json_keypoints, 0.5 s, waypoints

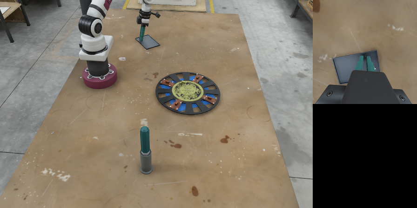R 154 395 780, -17 -6 -98, -35 94 0, 9. Camera 385 -996 1563, -7 72 -69, 100 10 0
{"arm": {"points": [175.3, 403.1, 897.8, 159.4, 381.6, 779.9, 149.2, 409.1, 779.9]}}

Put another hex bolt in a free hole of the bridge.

{"arm": {"points": [174.7, 403.2, 893.8, 158.9, 381.6, 775.9, 148.5, 409.4, 775.9]}}
